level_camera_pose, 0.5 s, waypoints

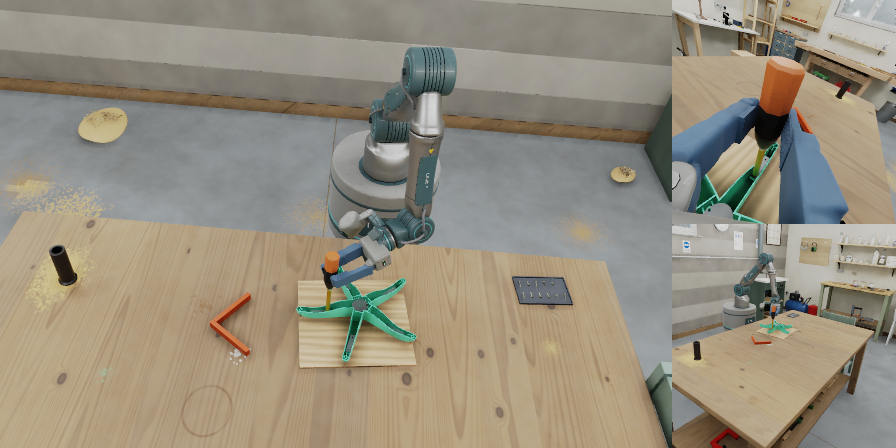R 40 1113 974, -87 25 -43, -44 0 90, 31. Base. Camera 1283, 4 70 71, 100 -6 0
R510778493413525457456500590031 B500500500

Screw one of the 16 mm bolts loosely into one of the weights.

R510779493413525457456500590022
